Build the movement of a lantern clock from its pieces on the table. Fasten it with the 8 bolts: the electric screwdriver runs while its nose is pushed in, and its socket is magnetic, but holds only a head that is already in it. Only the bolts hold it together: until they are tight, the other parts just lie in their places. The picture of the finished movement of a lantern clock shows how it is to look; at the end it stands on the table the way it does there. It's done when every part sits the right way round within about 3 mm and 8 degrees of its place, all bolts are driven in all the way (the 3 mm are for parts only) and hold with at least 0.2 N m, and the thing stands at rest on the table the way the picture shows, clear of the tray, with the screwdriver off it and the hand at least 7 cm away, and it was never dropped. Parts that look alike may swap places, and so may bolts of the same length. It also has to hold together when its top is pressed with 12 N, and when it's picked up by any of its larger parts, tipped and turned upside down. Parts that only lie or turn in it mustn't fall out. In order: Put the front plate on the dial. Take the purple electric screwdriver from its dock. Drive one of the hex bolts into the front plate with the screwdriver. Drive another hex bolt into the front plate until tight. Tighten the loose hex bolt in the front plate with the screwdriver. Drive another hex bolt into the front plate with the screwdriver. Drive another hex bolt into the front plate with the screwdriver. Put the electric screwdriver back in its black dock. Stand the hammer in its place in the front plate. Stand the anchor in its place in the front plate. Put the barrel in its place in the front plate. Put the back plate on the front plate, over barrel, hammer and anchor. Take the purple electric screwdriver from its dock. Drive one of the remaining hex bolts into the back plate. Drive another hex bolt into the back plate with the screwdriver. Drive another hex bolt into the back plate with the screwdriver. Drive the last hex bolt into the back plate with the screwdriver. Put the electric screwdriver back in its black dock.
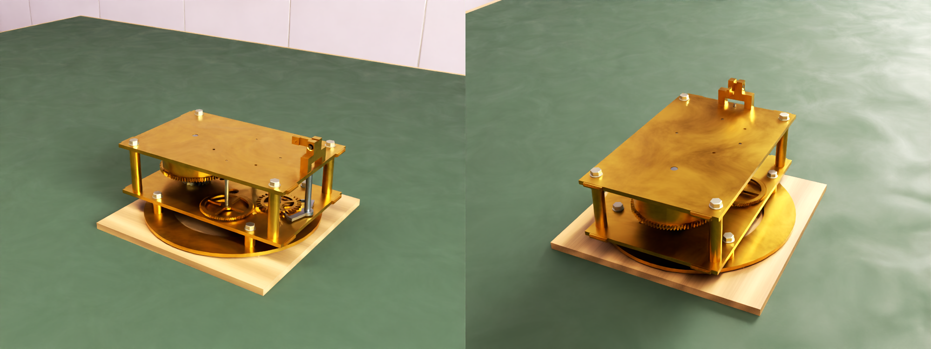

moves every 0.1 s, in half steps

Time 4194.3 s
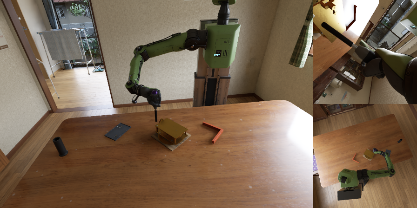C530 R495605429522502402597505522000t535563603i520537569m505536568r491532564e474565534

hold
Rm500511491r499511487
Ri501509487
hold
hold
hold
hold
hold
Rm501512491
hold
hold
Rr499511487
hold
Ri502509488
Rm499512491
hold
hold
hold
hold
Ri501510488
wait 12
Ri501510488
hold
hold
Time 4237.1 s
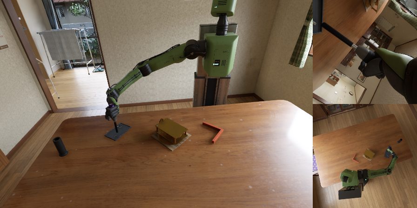C530 R423623434453502412588506454000t535563603i520537569m506535568r491532563e476590530

hold
hold
hold
hold
hold
hold
Rr499511487
hold
hold
hold
hold
hold
hold
hold
hold
Ri501509488
hold
hold
hold
hold
hold
hold
hold
hold
hold
Rr500511487
hold
hold
hold
hold
Rr499511487
hold
hold
hold
hold
hold
Rr498511487
hold
Rm501511491
hold
hold
hold
hold
Rm500512491
hold
Ri502509488m499512491
hold
Rr499511487
hold
hold
hold
hold
Ri501509488
hold
hold
hold
hold
hold
hold
hold
hold
hold
hold
hold
hold
hold
hold
Rr500511488
hold
hold
hold
Ri500509488
Rr499511487
hold
hold
hold
hold
Ri501509488r498511487
Rm500512491
hold
hold
hold
hold
hold
Ri502509488
hold
Rr499511487
hold
hold
hold
hold
hold
hold
hold
hold
Ri501510488
hold
hold
hold
Rr500511488
hold
hold
hold
hold
Rr499511487
hold
hold
hold
hold
Rr498511487
hold
hold
hold
hold
hold
hold
hold
hold
hold
hold
hold
hold
hold
Rr499511488
hold
hold
hold
hold
hold
hold
hold
hold
hold
hold
hold
Rr500511487
hold
hold
hold
Rr499511487
hold
hold
hold
hold
hold
Rr498511487
hold
hold
Ri501510488
hold
hold
hold
hold
hold
Rr499511487
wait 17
Rr500511487
hold
hold
hold
hold
Rr499511487
hold
hold
hold
hold
hold
Rr498511487
hold
hold
hold
hold
hold
hold
hold
hold
Rr499511487
hold
hold
hold
hold
hold
hold
hold
hold
hold
hold
hold
hold
hold
hold
hold
Rr500511487
hold
hold
hold
hold
Ri502509488r499511487
hold
hold
hold
hold
Rr498511487
hold
hold
hold
Ri501510488
hold
hold
hold
hold
hold
hold
hold
hold
hold
hold
Rr499511487
hold
hold
hold
hold
Ri501510488
hold
hold
hold
hold
hold
hold
hold
hold
hold
hold
hold
hold
hold
Rr500511488
hold
hold
hold
hold
Rm499512491r499511487
hold
hold
hold
hold
Rm500512491r498511487
hold
hold
hold
hold
hold
hold
hold
hold
Rm500512491
Rr499511487
hold
hold
hold
hold
hold
hold
hold
hold
Rr500511488
hold
hold
hold
Rm500512491
Rr499511487
hold
hold
hold
hold
hold
Rr498511487
hold
hold
hold
hold
hold
hold
hold
hold
hold
hold
hold
Rr499511487
hold
hold
hold
hold
hold
hold
hold
hold
hold
hold
hold
hold
Rr500511488
hold
R501504498500502500500
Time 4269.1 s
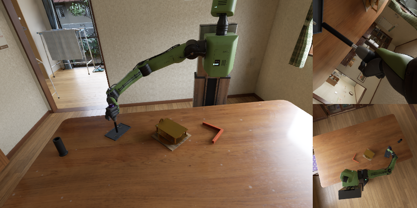C530 R423623434453502412588506453000t535563603i520537569m506535568r491532564e476590530

R501510498500504500500
R503518495502506500500
R503520495502508500500r499511487
R503520495502508500500
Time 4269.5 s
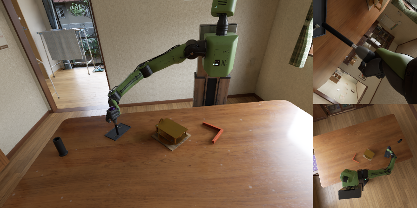C530 R423628433449502414586506449000t535563603i520537569m506535568r491532563e477593530

R501516498
R498508500500504500500
R494504501500506500500
R492502500502506500500r498511487
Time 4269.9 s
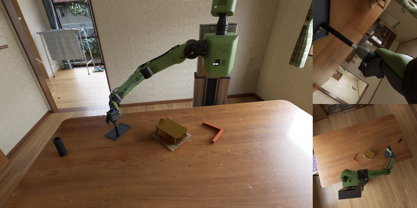C530 R422630433446502416584506446000t535563603i520537569m506535568r491532563e478595530

R491500498502506500500
R489500497501506498500
R487498497501506498500
R487498497502506500500
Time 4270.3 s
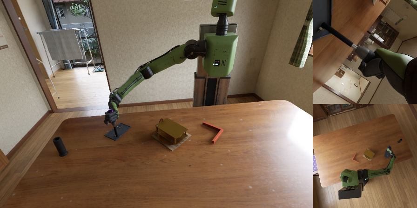C530 R419630433442503418582505442000t535563603i520537569m506535568r491532563e478596529

R489496499500506500500
R491498498500506500500
R491498498500506500500
R494498500
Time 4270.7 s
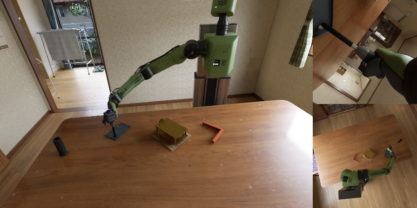C530 R417630432439502421579506439000t535563603i520537569m506535568r491532563e479596528

R494498500502504500500
R494498500502504500500i502510488
R492498500500504500500
R490500501500506500500
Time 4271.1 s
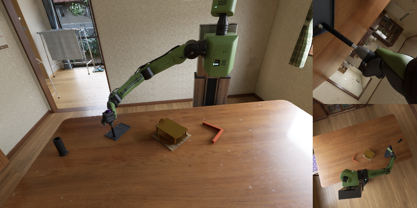C530 R415630432437502423577506437000t535563603i520537569m506535568r491532563e479597528

R490500501501506498500
R492498502501504498500r499511488
R492498502500504500500
R491498504500504500500
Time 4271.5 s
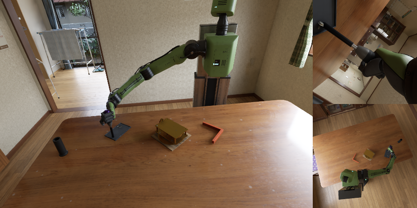C530 R413630433434502425575505434000t535563603i520537569m506535568r491532564e479597527

R491500504502504500500
R491498504502504500500
R491498504500504500500
R490498502500504500500i501510488
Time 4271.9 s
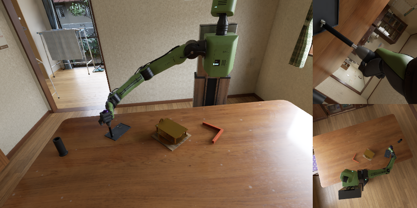C530 R411630434432502427573506432000t535563603i520537569m506535568r491532564e479597527

R490498502502506500500
R490498502
R491496504500504498500r499511487
R494494501
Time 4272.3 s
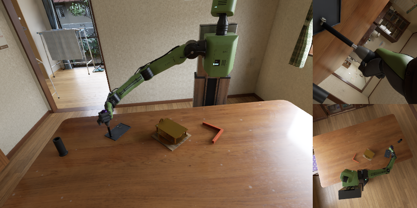C530 R408630435430502429571505430000t535563603i520537569m506535568r491532563e479597527

R500492498500500500500
R502484500502498500500
R498478500502496500500
R491476504500498500500
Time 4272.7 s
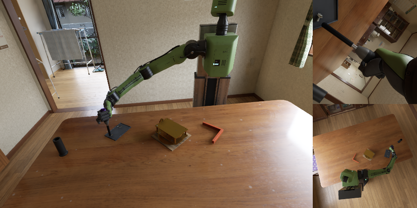C530 R408627434431502428572506431000t535563603i520537569m506535568r491532563e478595527

R484480508500502500500
R484484508
R489490507
R495494503500502500500
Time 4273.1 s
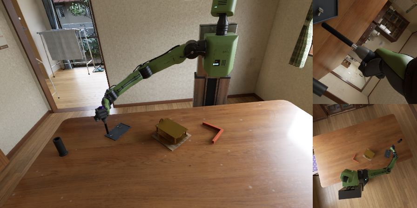C530 R405625436430502429571506430000t535563603i520537569m506535568r491532563e477594526

hold
hold
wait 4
R502498500501500498500
hold
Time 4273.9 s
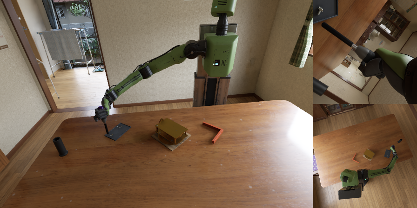C530 R405624436430502429571505430000t535563603i520537569m506535568r491532563e477594526

hold
hold
hold
hold
hold
hold
hold
hold
hold
hold
hold
hold
hold
hold
Ri501510488
hold
hold
hold
hold
Rm499512491
hold
hold
hold
hold
hold
Rm500512491
hold
hold
hold
hold
hold
hold
Rm500512491
hold
hold
hold
hold
hold
hold
hold
hold
hold
hold
hold
hold
hold
hold
hold
hold
hold
hold
hold
hold
hold
hold
Rm501512491
hold
hold
hold
Rm500512491
hold
Rm499512491
hold
hold
hold
hold
hold
hold
hold
hold
hold
hold
hold
hold
hold
hold
hold
hold
hold
hold
hold
hold
hold
hold
hold
hold
hold
hold
hold
hold
hold
hold
hold
hold
hold
hold
hold
hold
Rm500512491
hold
hold
hold
hold
hold
hold
hold
hold
hold
hold
Ri502510488
hold
hold
hold
hold
hold
hold
hold
hold
hold
hold
hold
Ri501510488
hold
hold
hold
hold
hold
hold
hold
hold
hold
hold
hold
hold
hold
hold
hold
hold
hold
hold
hold
hold
hold
hold
hold
hold
hold
hold
hold
Ri501510488
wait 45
Rm499512491
hold
hold
hold
hold
hold
hold
hold
hold
hold
Rm500512491
hold
hold
hold
hold
hold
hold
hold
Rm500512491
hold
hold
hold
hold
hold
hold
hold
hold
hold
hold
hold
hold
Rm501512491
hold
hold
hold
hold
Rm499511491
hold
hold
hold
hold
hold
hold
hold
hold
hold
hold
hold
Rm500512491
hold
hold
hold
hold
hold
Rr498511487
hold
hold
hold
Rr499511487
hold
hold
hold
hold
hold
hold
hold
Rr499511487
hold
Ri502510489
hold
hold
hold
hold
hold
Ri501510488
hold
hold
hold
hold
hold
hold
hold
hold
hold
hold
hold
hold
hold
hold
hold
hold
hold
hold
hold
hold
hold
hold
hold
Ri501509488
hold
hold
hold
Rr500511487
hold
hold
Rr499511487
Rm499512491
hold
hold
hold
hold
hold
hold
Rm500512491
Rr498511487
hold
hold
